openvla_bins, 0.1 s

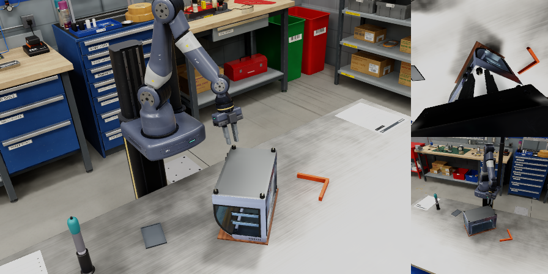R 105 11 1684, 22 94 28, 85 -32 42, 25. Base. Camera 1088, -9 -86 -50

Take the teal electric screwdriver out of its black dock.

123 129 121 129 129 129 63 128 128 128
